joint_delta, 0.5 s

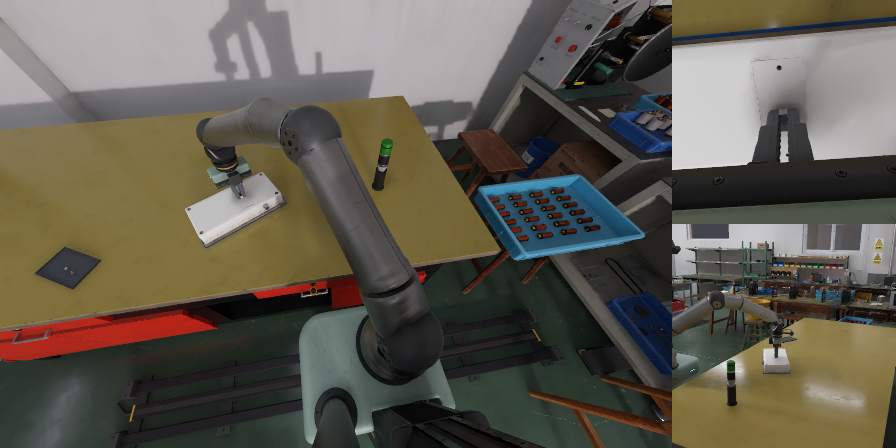R joints -21 50 26 70 -18 64 17, 554 379 66, -4 4 -100, 48 -87 -6, 7. Torso joints 404. Base. Camera 1 138 643, 55 -9 -83, -16 -99 0

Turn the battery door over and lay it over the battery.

R476495476509471487525494 B500500500
